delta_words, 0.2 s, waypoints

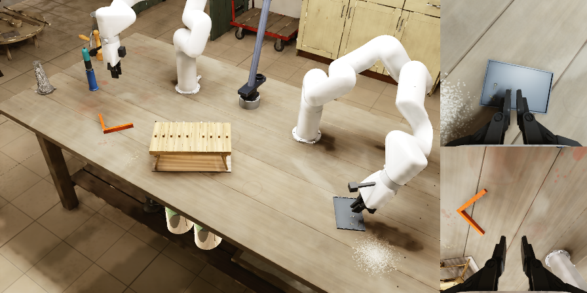R -460 927 1584, 0 100 0, 19 0 98, 24. L 482 1065 921, -42 90 8, -7 -12 99, 9. Camera 1126, 0 65 76, 100 0 0

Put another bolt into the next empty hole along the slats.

R right 0 tipaway 0 L right 1 down 1 near 2 tipnear 2 cw 10 tipleft 14 open 1
